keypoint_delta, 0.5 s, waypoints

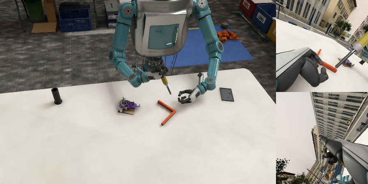R 200 832 1016, 72 -47 51, 47 -21 -86, 0, tips 68 94 80, 22 42 72, 5 36 62. L 285 1062 976, -91 36 19, 18 -6 98, 3, tips 17 -34 107, 18 -61 108, 6 -43 74. Base. Camera 1876, 3 72 69, 100 -4 0

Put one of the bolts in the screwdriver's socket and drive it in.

R398459476525563502527568502t496502500i501501494m500502495 L403447490561600447561587439t500500500i500500500m500500500
